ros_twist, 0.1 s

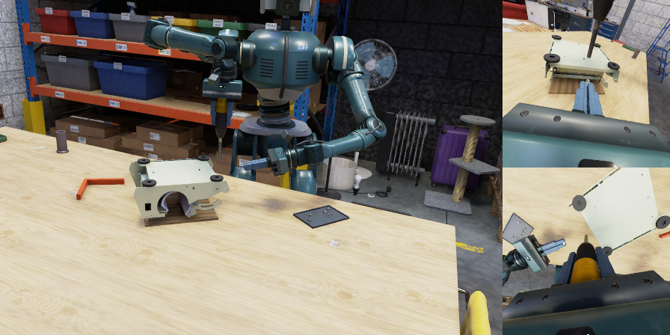R 474 -204 275, 0 -1 -100, -1 -100 1, 35. L 464 -118 134, 8 -97 -22, -100 -8 1, 2. Base. Camera 1680 -133 579, -94 2 -35, 0 100 6

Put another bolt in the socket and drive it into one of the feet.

right_twist: {linear: {x: -0.049, y: 0.182, z: 0.005}, angular: {x: 0.00, y: 0.00, z: 0.00}}
right_gripper: {position: 0.000}
left_twist: {linear: {x: 0.000, y: 0.000, z: 0.000}, angular: {x: 0.00, y: 0.00, z: 0.00}}
left_gripper: {position: 0.000}
cmd_vel: {linear: {x: 0.000, y: 0.000}, angular: {z: 0.00}}
